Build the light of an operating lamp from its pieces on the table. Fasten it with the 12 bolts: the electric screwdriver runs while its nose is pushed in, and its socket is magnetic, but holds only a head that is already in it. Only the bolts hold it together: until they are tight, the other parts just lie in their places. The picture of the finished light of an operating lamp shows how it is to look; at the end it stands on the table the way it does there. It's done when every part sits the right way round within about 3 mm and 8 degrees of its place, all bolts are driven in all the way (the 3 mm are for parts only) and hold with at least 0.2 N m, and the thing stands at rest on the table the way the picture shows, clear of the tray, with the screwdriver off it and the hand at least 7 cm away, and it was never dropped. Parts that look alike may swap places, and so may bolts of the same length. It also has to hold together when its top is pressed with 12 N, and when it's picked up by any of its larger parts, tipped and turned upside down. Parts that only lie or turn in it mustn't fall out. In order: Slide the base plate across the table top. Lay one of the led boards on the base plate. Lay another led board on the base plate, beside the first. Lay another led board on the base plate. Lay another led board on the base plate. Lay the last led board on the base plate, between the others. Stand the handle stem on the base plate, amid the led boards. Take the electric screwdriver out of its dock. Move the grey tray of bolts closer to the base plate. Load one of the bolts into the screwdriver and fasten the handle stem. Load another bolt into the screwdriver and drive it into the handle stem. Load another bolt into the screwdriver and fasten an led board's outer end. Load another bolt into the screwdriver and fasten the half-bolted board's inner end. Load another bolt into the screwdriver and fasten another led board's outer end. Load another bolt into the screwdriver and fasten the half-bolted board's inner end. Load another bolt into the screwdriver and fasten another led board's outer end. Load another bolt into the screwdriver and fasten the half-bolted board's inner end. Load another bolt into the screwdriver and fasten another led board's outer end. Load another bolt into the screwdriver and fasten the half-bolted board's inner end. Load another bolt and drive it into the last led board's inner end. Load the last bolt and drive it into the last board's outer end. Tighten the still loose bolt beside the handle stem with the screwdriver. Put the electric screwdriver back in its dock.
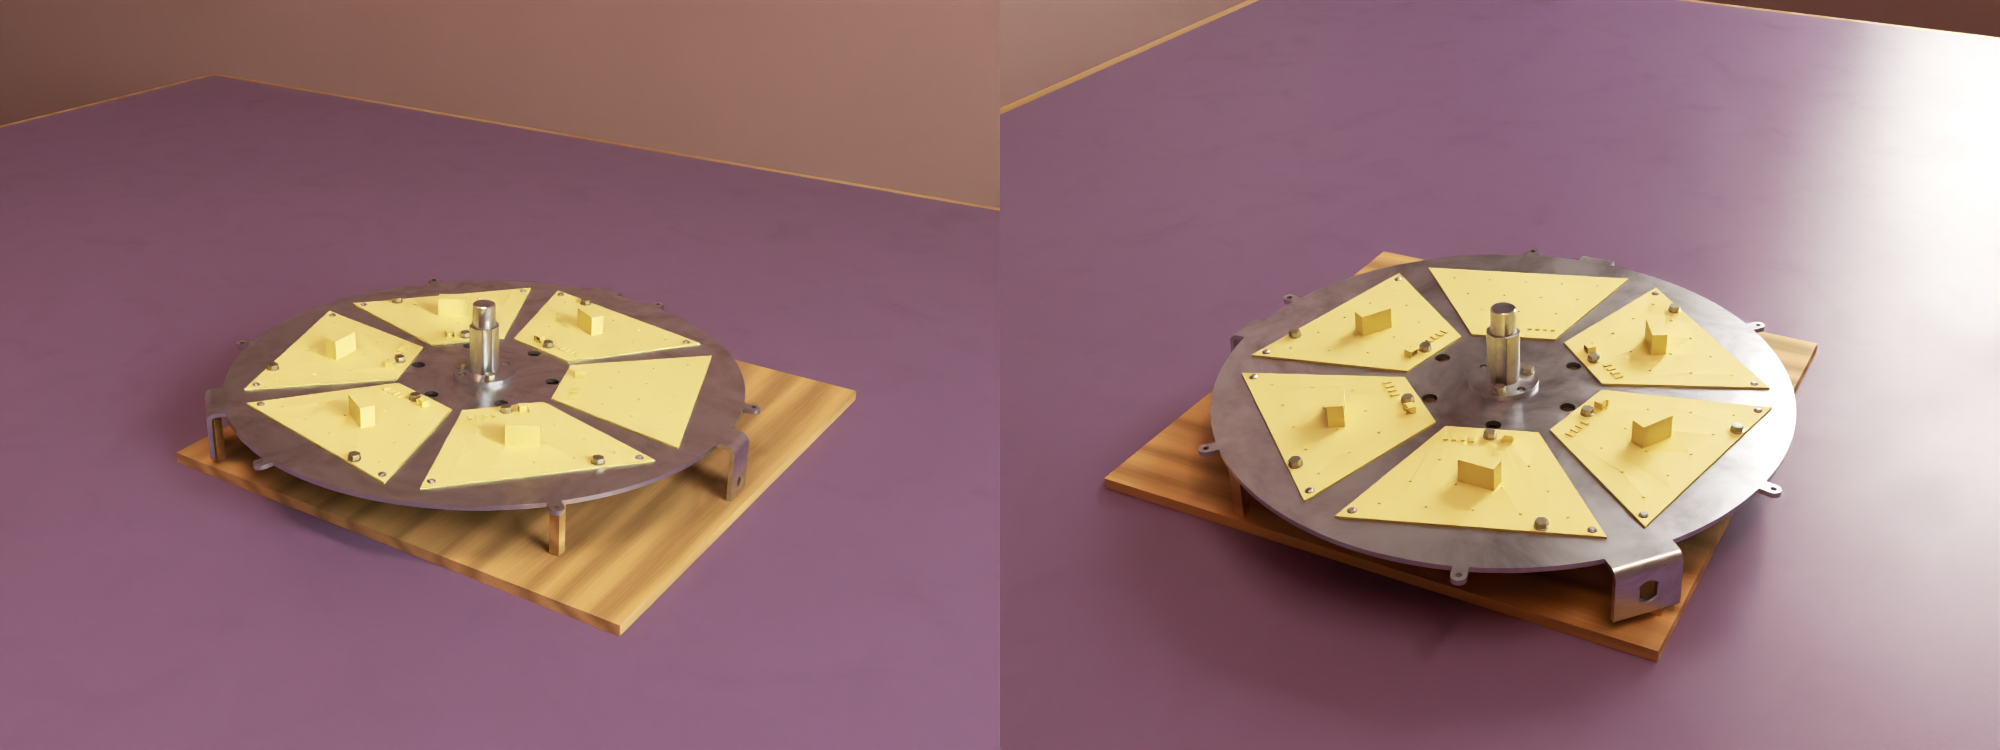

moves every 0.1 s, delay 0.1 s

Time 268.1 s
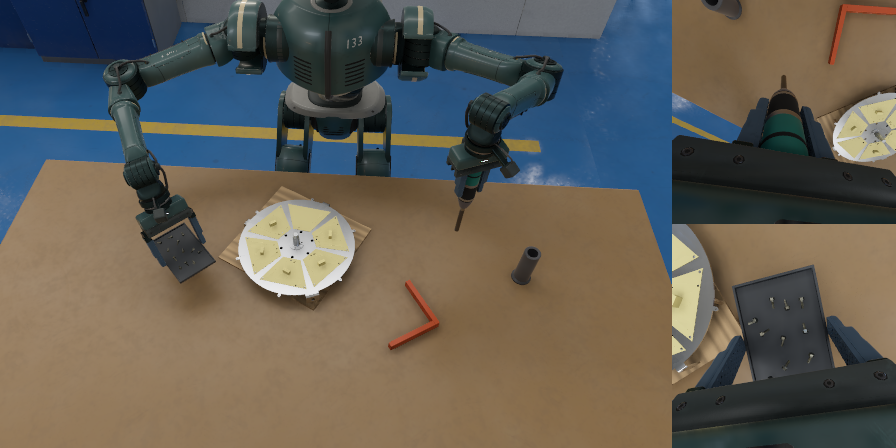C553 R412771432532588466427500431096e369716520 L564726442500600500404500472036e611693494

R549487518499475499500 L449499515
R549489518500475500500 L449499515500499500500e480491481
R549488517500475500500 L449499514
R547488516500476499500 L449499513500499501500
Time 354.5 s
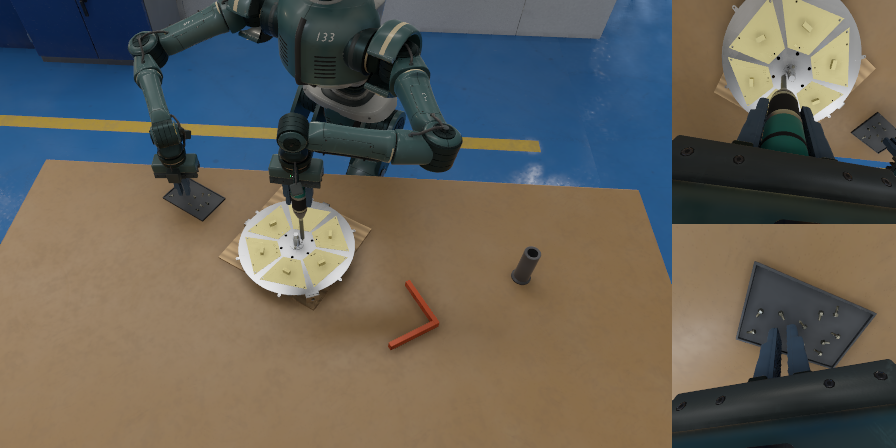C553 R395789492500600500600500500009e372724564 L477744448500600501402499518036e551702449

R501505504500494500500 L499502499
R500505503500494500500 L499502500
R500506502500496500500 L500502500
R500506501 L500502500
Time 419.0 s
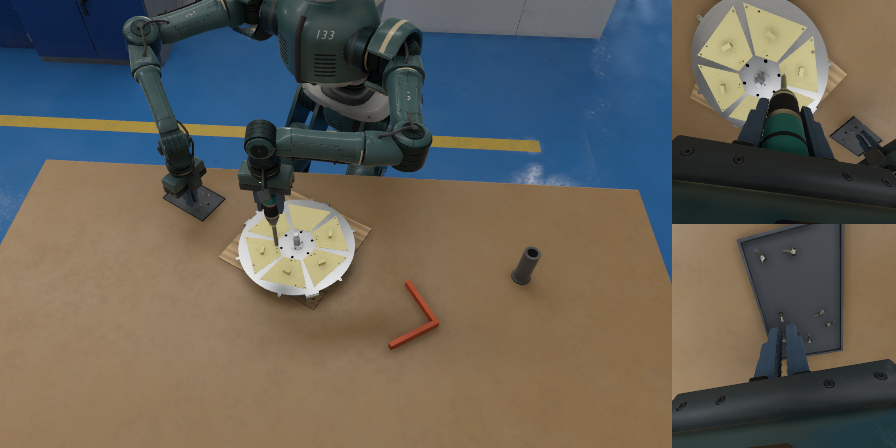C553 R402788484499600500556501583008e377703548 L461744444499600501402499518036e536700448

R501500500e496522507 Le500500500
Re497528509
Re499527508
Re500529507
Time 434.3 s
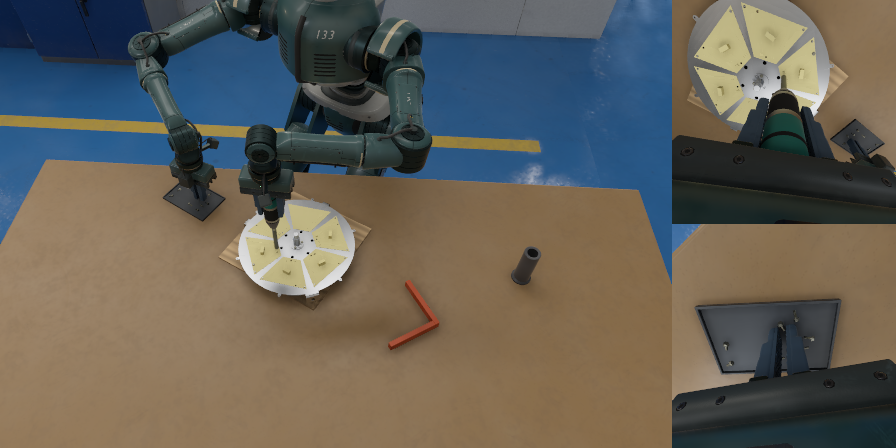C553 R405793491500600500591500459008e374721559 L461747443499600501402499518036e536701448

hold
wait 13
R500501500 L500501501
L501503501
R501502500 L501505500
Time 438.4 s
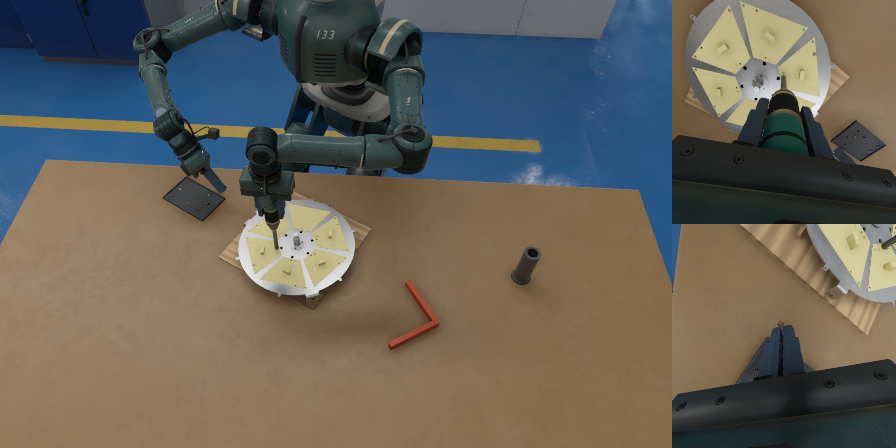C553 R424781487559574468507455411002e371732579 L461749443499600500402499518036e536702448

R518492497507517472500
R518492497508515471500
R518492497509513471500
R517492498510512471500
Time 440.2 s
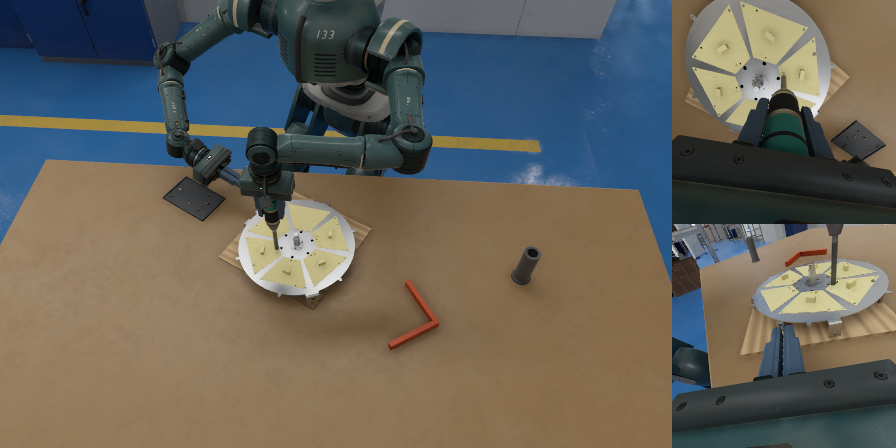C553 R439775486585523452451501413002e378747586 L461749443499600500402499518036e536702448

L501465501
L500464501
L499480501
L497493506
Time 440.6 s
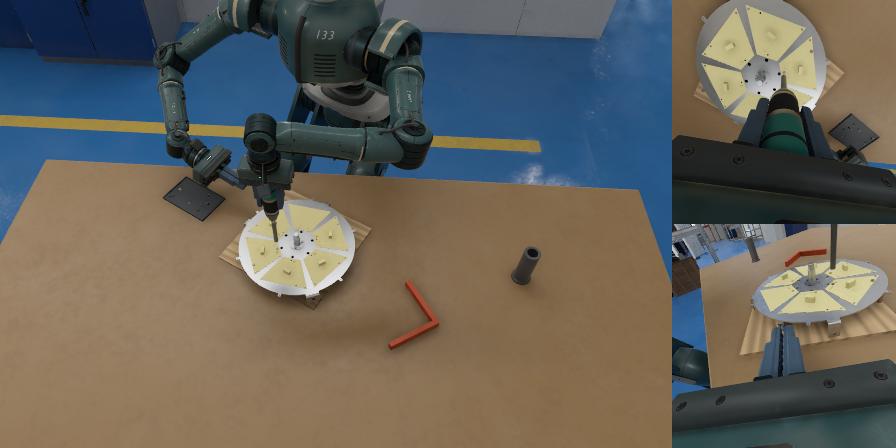C553 R439775486585523452451501413002e378747586 L461738444499600501402499518036e535697448

L494492513
L488490526
L483491538
L480492546
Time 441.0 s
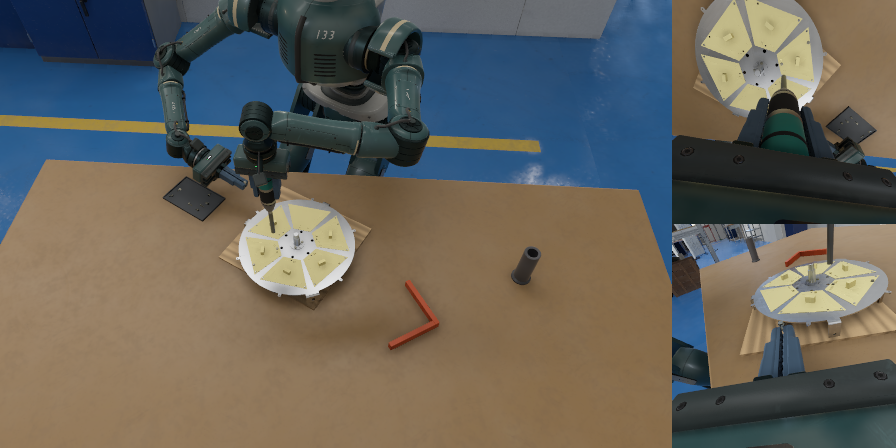C553 R439775485585523452451501413002e378747586 L458736452499600501402499518036e530695449

L480491548
L480490548
L480490547
L481494542
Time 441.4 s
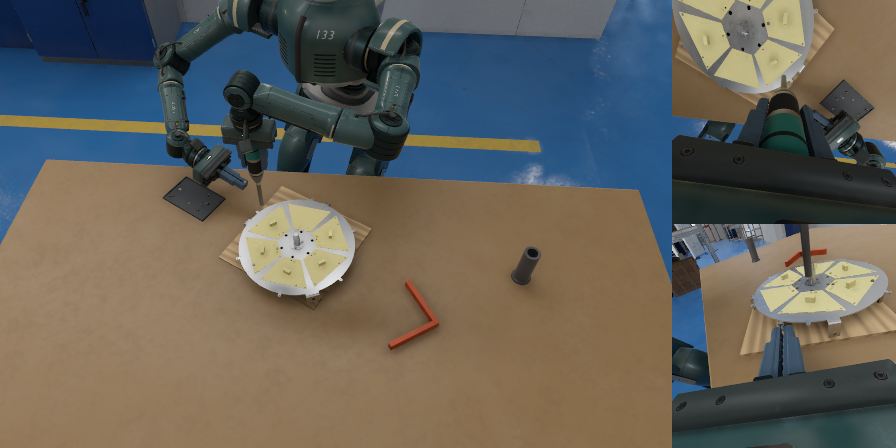C553 R439775485585523452451501413002e378747586 L449732472499600500402499518036e518692451

L483497535
L488501523
L494504512
hold
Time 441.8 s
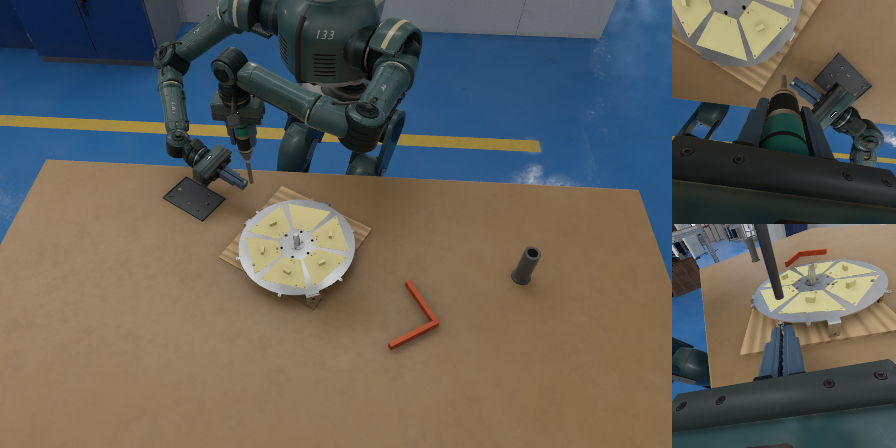C553 R439775486585523452451501413002e378747586 L443732485499600501402499518036e510692454

hold
L500499500
hold
hold
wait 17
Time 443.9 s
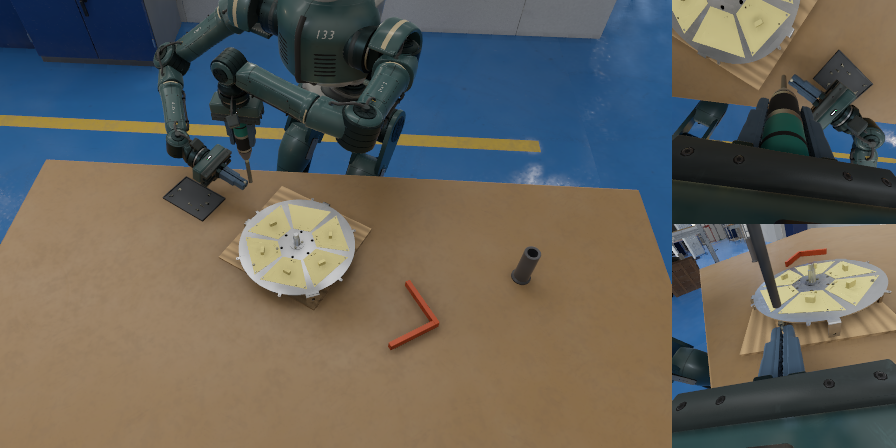C553 R439775485585523452451501413002e378747586 L443733485499600501402499518036e510692454

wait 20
L499499501
L494501503
L489503506
L489504506
L493503504
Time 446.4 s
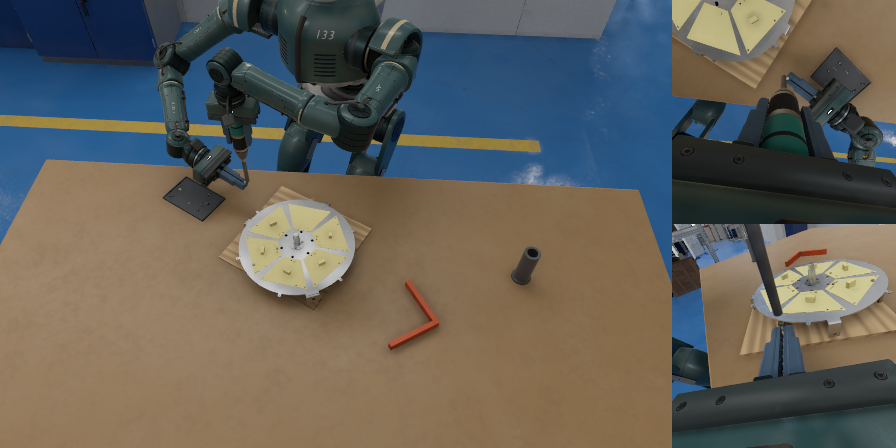C553 R439775486585523452451501413002e378747586 L439734487499600501402499518036e507692455

hold
R500499500
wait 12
L499500500
L500500501500495500500
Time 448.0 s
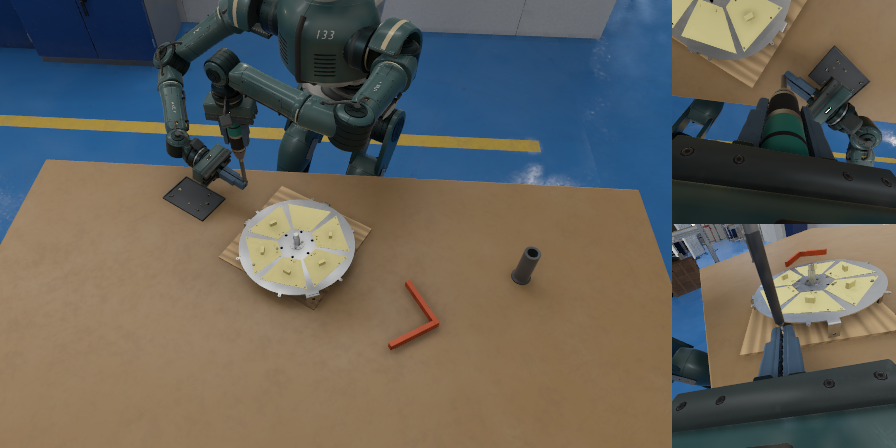C553 R439775485585523452451501413002e378747586 L438735488499600501402499518036e506692455

L501501501500488500500
L501500501500483500500
L500500501501480500500
L499499501501480500500
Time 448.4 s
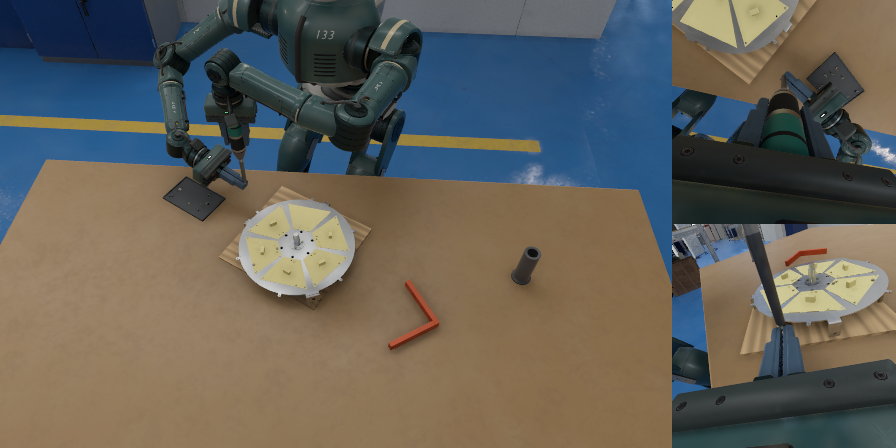C553 R439775486585523452451501413001e378747586 L438735488499600500400499499036e506692455

L498500500501481500500
L499500500500481500500
L501499499500480500500
L502499500500480501500
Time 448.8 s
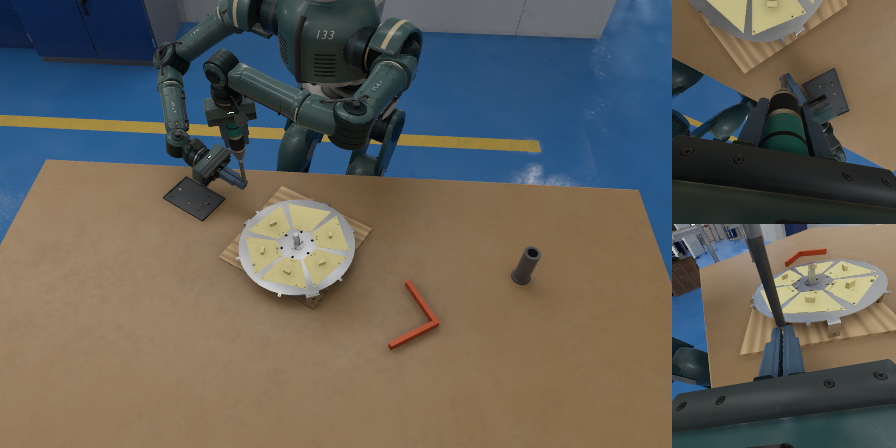C553 R438775485585523452451501413001e378747586 L437735487499600500405499470036e506691456

L501499500501480500500
L500499501500489500500
L499500501500505500500
L499500501500516500500
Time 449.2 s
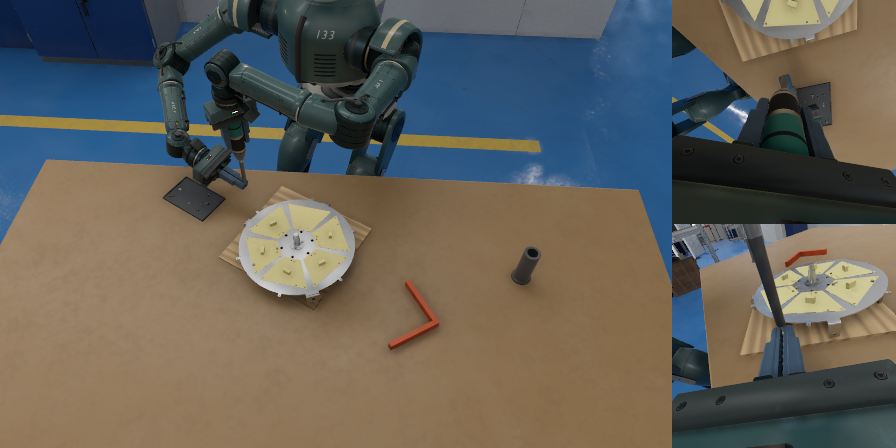C553 R439775485585523452451501413002e378747586 L438735487499600500413499452036e507691455

L500500500500520500500
L500500500500520500500
L500500500501520500500
L500500500501520500500
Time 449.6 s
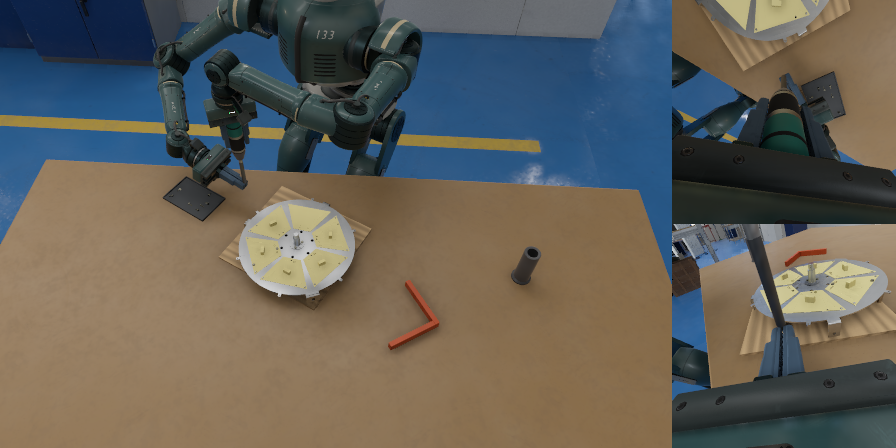C553 R439775486585523452451501413001e378747586 L438735487499600500402499478036e506692455

L500500500500520500500
L500500500500520500500
L500499500500519500500
L500500500500519500500
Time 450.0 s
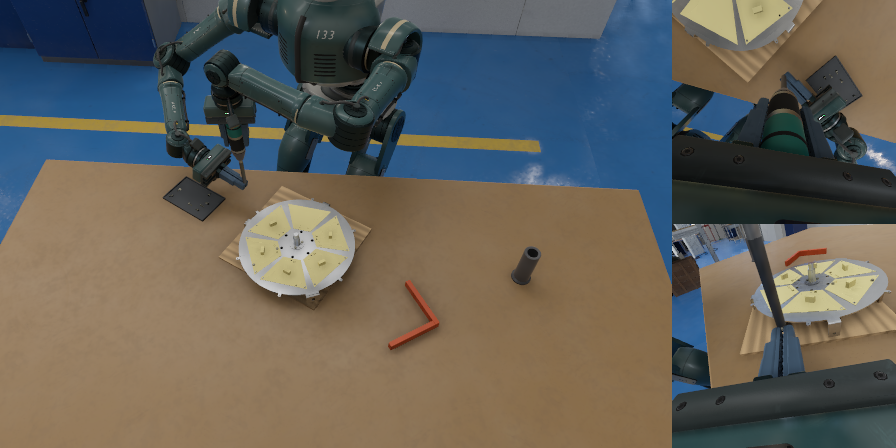C553 R439775485585523452451501413001e378747586 L438736488499600501400499508036e506693455

L500500501500520500500
L500500501500520500500
L501499500500519500500
L501499500501519500500
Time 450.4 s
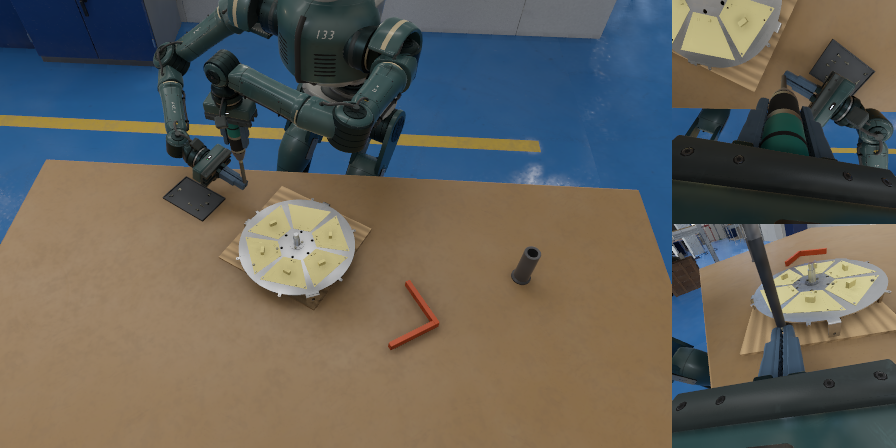C553 R439775485585523452451501413002e378747586 L438736488499600501407499536036e506693455

L500500500501520500500
L500500501500520500500
L500500501500519499500
L500499500500513499500
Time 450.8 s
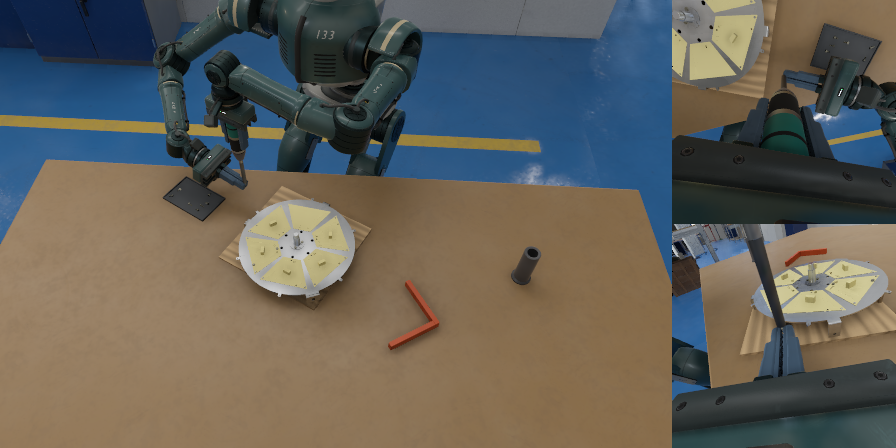C553 R439775485585523452451501413001e378747586 L439736488499600501421499562036e506694455

L500499500501502500500
L501500500500496500500
hold
hold
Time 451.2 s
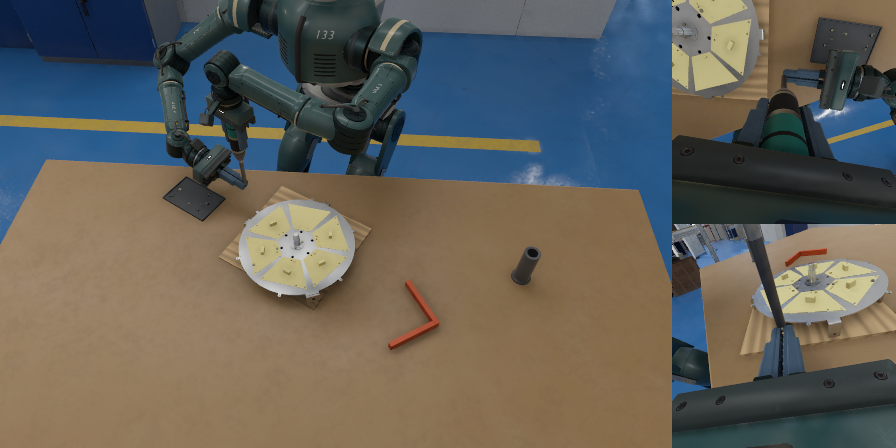C553 R439775485585523452451501413002e378747586 L439736488499600501424499565036e506694455

hold
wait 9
R500500500500500500509
hold
R500501500
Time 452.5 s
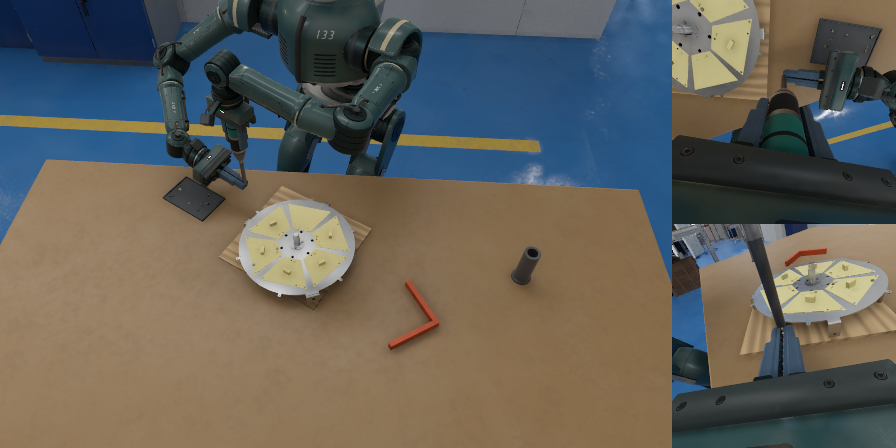C553 R439775485585523452451501413002e378747586 L439736488499600501424499565036e506694455

hold
R500501501
R500502501
R500503500
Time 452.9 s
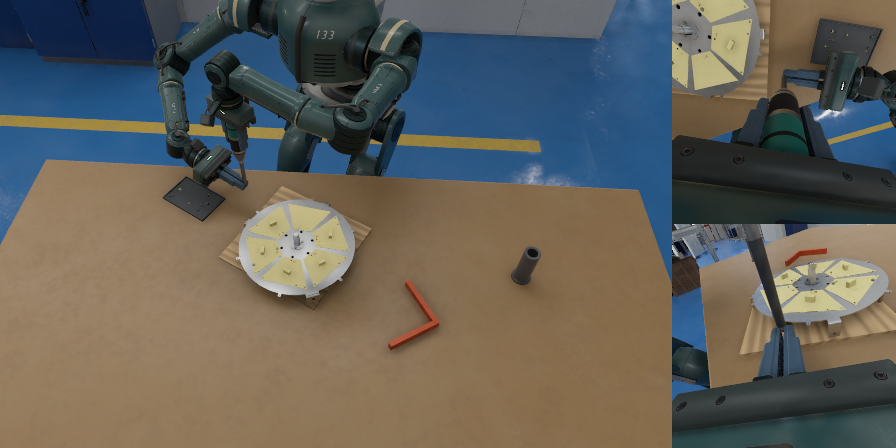C553 R439775485585523452451501413002e378748586 L439736488500600501424499565036e506695455

R499504500500500500509 L500498500
R499504500
hold
R500502500
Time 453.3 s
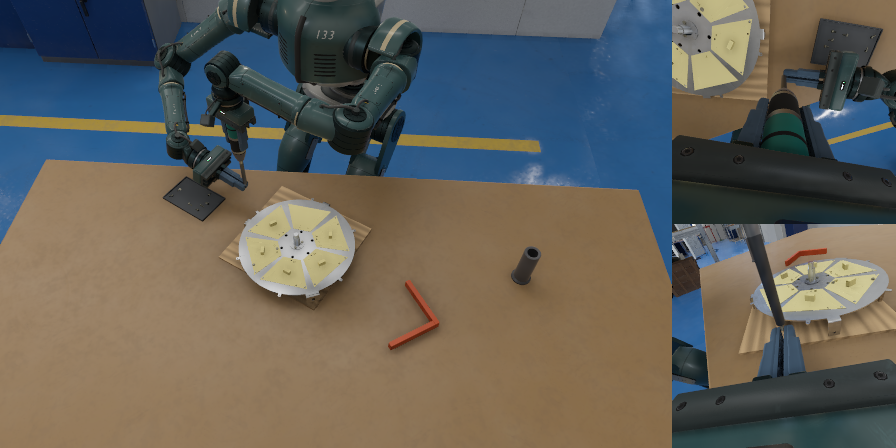C553 R439776485585523452451501413003e379748586 L439736488500600501424499565036e506694455

hold
hold
hold
hold
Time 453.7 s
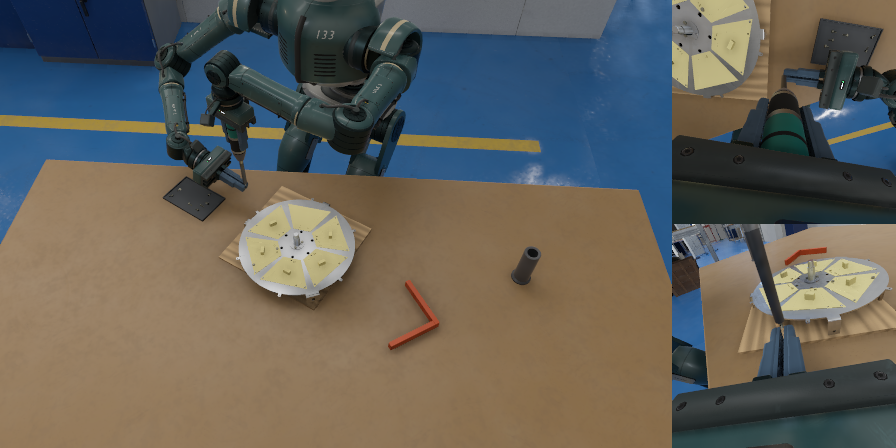C553 R439776485585523452451501413003e379748585 L439736488500600501424499565036e506694455

hold
hold
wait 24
R501501500500500500515
R501501500500500500507
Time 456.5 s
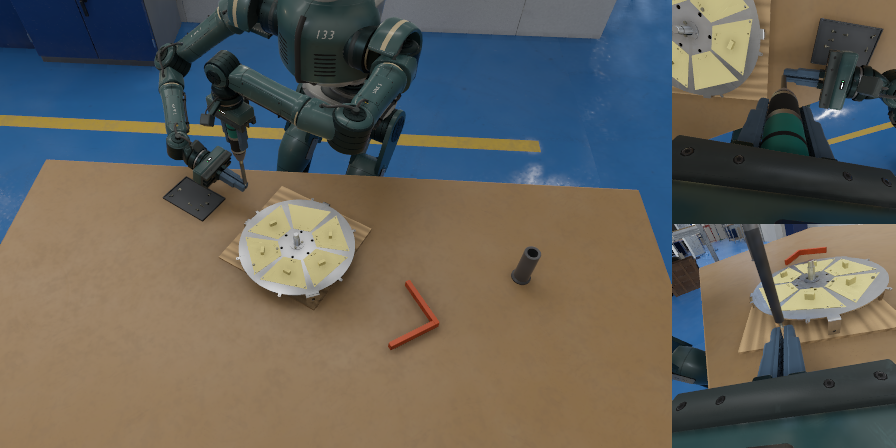C553 R439776485585523452451501413003e379748585 L439736488500600501424499565036e506694455

R500500500
hold
hold
R499499501e497496500 L500497500
R496499502 L500495500
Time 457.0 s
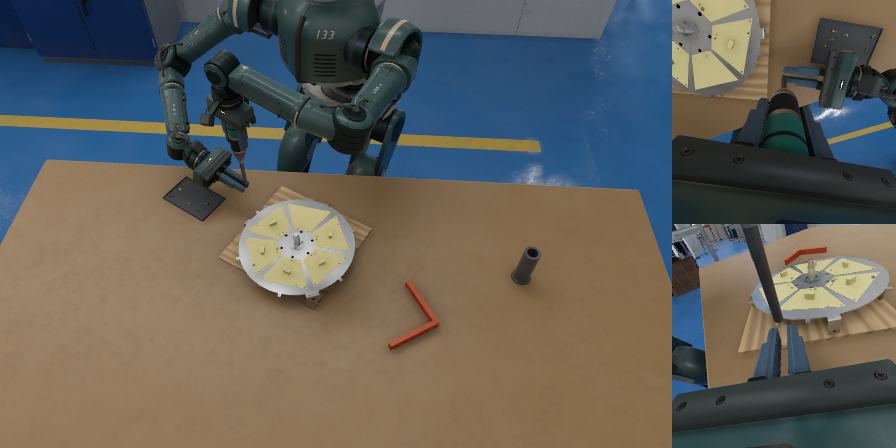C553 R439776485585523452451501413009e379748585 L439736488500600501424499565036e506694455

R493499503504501500505 L503493494500499500500
R490500503510502499500 L507493486500497500500
R489501501519505498500 L514496473500494500500
R489503499528509497497 L521501463500492500500
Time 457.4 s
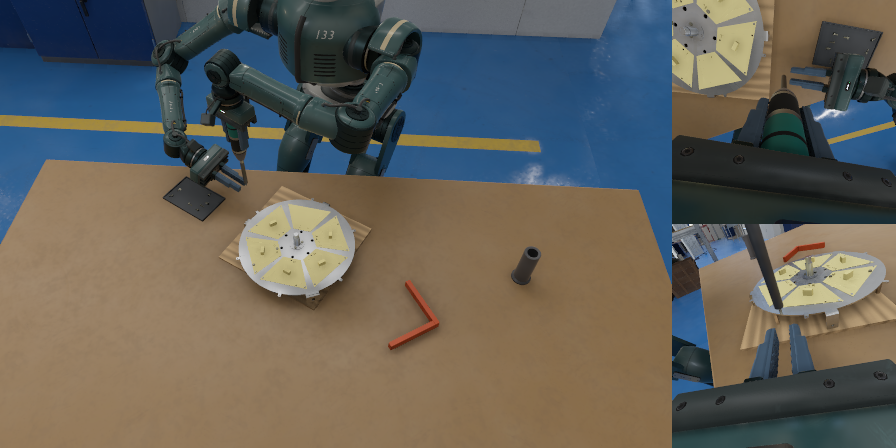C553 R435777487584527453449511415014e376744586 L441733484500600501422499563036e510694454

R488504498534512497500 L525503455500490500500
R488505498535513497500 L524504451500490500500
R487505498535515498500 L523504451500490500500
R487505498535518498500 L524504452500490500500
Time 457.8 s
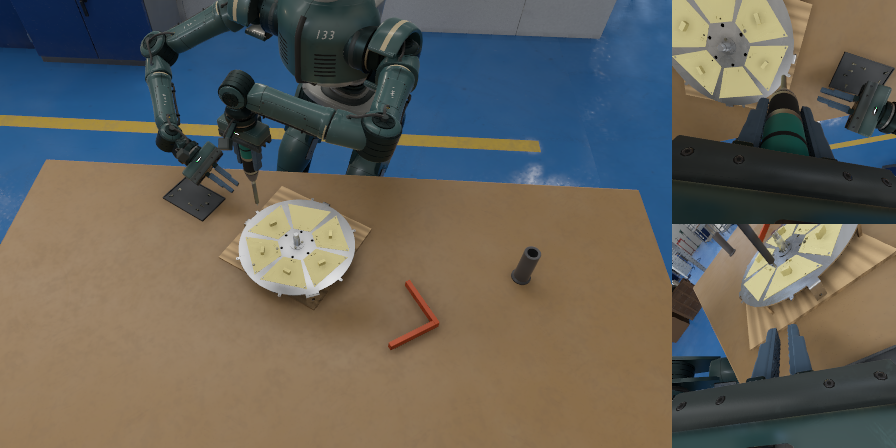C553 R430779486578545456437550440011e371733581 L451735464499600501414499551036e525696449

R488504498534520498500 L524503453500490500500
R488504498533521499500 L524503452500490499500
R488504497531522499500 L523502452500490499500
R487504497530524500500e497472483 L524502452499490500500
